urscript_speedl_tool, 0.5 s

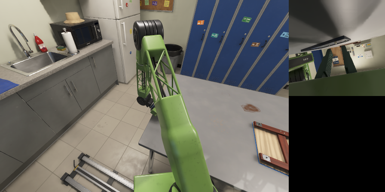R 186 721 550, 78 45 -43, 49 -1 87, 28. Base. Head -5 42. Camera 748, 0 67 74, 100 0 0

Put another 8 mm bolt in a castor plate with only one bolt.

speedl(in_tool([0.017, 0.002, 0.026, 0.05, 0.01, 0.00]), a=5)
rq_move(221)
set_base([0.000, 0.000, 0.000])
set_head([0.00, 0.00])
